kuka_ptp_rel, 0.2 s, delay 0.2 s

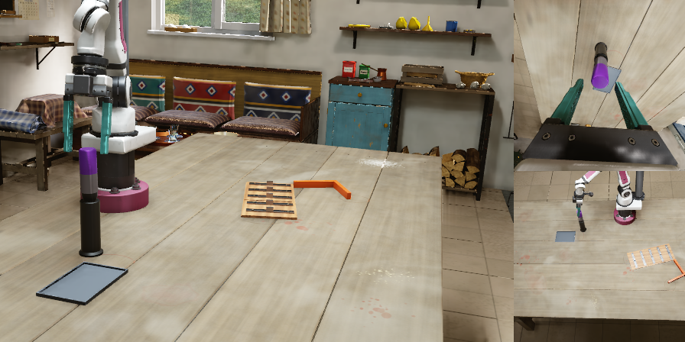R joints 68 3 121 -17 52 -1, 121 -323 982, 5 -21 -98, 98 19 1, 60. Camera 752 -1339 1242, -26 93 -25, 96 28 4

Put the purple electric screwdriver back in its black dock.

PTP_REL {A1 -0.17, A2 -1.37, A3 0.10, A4 -0.46, A5 1.52, A6 -0.33}
